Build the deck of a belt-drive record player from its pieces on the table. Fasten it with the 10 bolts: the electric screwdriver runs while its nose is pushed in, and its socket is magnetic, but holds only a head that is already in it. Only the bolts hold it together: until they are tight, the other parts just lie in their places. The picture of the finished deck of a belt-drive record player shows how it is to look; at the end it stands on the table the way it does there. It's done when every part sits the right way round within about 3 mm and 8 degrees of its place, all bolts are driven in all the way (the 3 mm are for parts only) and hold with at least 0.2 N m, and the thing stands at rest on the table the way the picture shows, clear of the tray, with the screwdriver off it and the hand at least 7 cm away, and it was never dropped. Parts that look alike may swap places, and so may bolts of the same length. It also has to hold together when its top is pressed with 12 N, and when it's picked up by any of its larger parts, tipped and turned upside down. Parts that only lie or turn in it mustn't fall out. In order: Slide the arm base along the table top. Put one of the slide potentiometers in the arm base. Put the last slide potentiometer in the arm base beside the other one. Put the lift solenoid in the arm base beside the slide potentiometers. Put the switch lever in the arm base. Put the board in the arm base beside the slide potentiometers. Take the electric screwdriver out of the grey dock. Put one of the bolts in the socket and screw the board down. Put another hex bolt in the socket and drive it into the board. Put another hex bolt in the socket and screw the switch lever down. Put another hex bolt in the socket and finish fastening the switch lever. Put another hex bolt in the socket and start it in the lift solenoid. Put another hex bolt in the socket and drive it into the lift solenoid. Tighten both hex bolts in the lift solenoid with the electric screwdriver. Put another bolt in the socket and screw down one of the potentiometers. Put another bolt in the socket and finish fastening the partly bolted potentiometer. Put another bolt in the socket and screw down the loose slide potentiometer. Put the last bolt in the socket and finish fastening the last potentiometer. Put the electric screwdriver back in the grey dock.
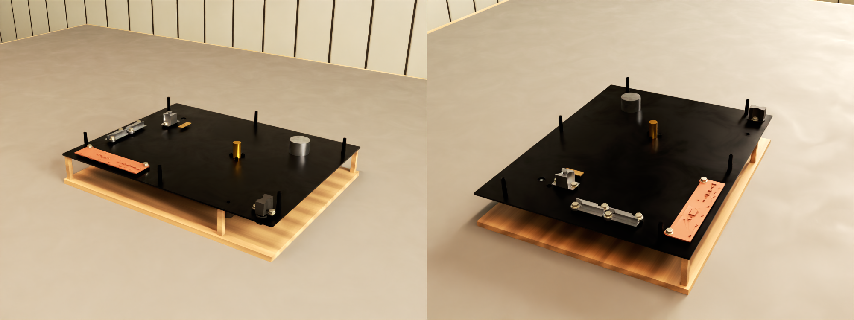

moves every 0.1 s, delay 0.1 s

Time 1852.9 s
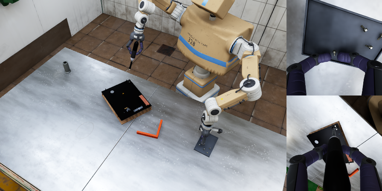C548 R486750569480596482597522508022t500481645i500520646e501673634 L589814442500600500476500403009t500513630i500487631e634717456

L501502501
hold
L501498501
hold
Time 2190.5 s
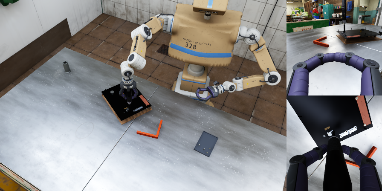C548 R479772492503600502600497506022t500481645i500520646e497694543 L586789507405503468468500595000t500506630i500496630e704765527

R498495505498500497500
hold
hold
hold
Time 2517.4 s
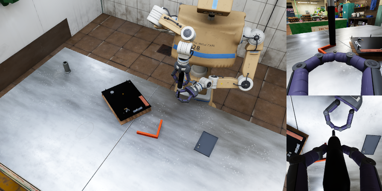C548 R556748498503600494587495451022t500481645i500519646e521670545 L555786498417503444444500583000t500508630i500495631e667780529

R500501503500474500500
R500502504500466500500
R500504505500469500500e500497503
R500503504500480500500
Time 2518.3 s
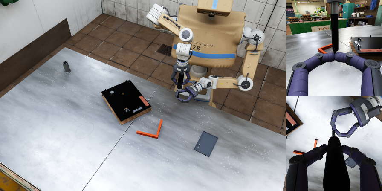C548 R555751500505600497600495497022t500481645i500519646e520668546 L555786498417503444444500583000t500508630i500495631e667780529

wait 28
R501498501
R501499501
R501500501
R500500501
R500500501
R500500502
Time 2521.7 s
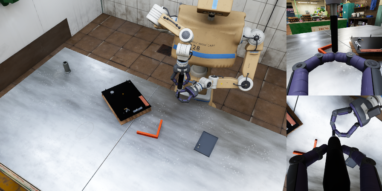C548 R555751500505600497600495497022t500481645i500519646e520669546 L555786498417503444444500583000t500508630i500495631e667780529

R500498501
R500497501
hold
R501498502
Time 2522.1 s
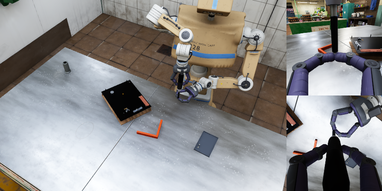C548 R555751500505600497600495497022t500481645i500519646e520669546 L555786498417503444444500583000t500508630i500495631e667780529

hold
hold
hold
R500498501500497500500
R500498501500495500500
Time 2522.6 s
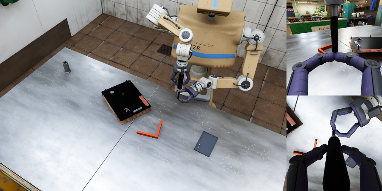C548 R555751500505600497600495497022t500481645i500519646e520669546 L555786498417503444444500583000t500508630i500495631e667780529

R500498501500493500500
R500499502500493500500
R500499502500499500500
R500498502500505500500
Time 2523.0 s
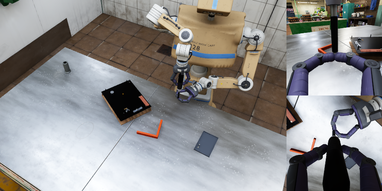C548 R555751500505600497600495506022t500481645i500519646e520669546 L555786498417503444444500583000t500508630i500495631e667780529

R500498501500509501500
R501499501500509501500
R502498501499509500500
R501498501499509500500
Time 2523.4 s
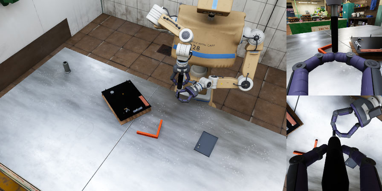C548 R555751500504600497600495494022t500481645i500519646e520669546 L555786498417503444444500583000t500508630i500495631e667780529

R500499502500504500500
R501499502500498500500
R501499502500494500500
R501498501500493500500
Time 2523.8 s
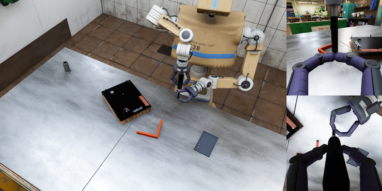C548 R555751500504600496600495491022t500481645i500519646e520669546 L555786498417503444444500583000t500508630i500495631e667780529

R500498501500495500500
hold
hold
hold
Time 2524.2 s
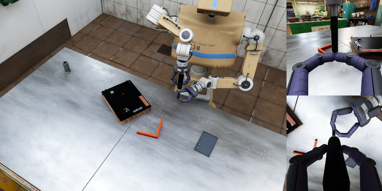C548 R555751500505600496600495497022t500481645i500519646e520669546 L555786498417503444444500583000t500508630i500495631e667780529

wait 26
R501499502500501500500
R501499502500504500500
R501499502500508500500
R501498501500509500500
R500498501500509500500
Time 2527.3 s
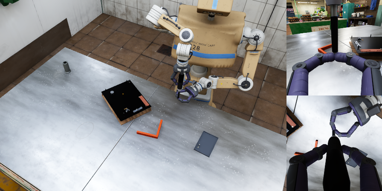C548 R555751500504600496599495489022t500481645i500519646e520670545 L555786498417503444444500583000t500508630i500495631e667780529

R500498501500509500500
R500499501500507500500
R500498501500500500500
R500498501500494500500
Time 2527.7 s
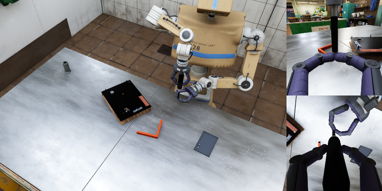C548 R555751500504600496598495479022t500481645i500519646e520670545 L555786498417503444444500583000t500508630i500495631e667780529

R501498501500490500500
R501498502500489500500
R501498502500490500500
R501499502500490500500
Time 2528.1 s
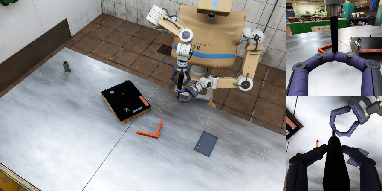C548 R555751500505600497600495493022t500481645i500519646e520670545 L555786498417503444444500583000t500508630i500495631e667780529

R501499501500490500500
R500498501500490500500
R500498501500490500500e502497502
R500498501499490500500
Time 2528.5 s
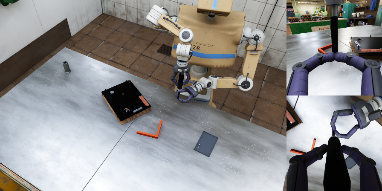C548 R555751500505600497600495507022t500481645i500519646e520669546 L555786498417503444444500583000t500508630i500495631e667780529

R500498501499490500500
R500499501500491500500
hold
hold
